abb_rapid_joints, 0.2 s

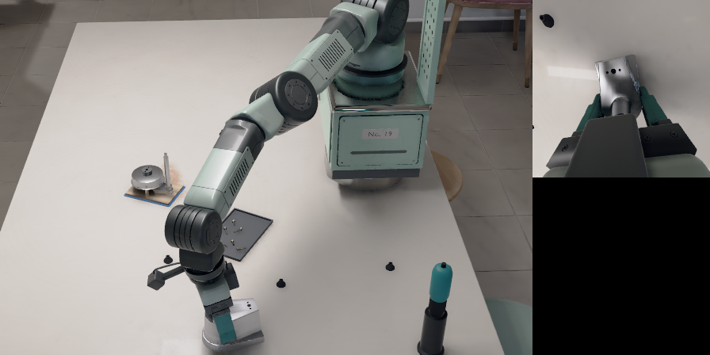R joints -51 93 41 19 -36 79 -133, 331 534 40, -17 -4 -98, -28 96 0, 63. Camera 282 1589 1091, -3 -82 -57, -100 4 -1
MoveAbsJ [-51.2,93.1,41.1,19.3,-35.7,79.2,-133.5], vmax, fine, tool0;
g_MoveTo 63.0;

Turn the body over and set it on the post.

MoveAbsJ [-50.2,90.6,40.7,23.3,-35.8,78.7,-132.0], vmax, fine, tool0;
g_MoveTo 53.0;
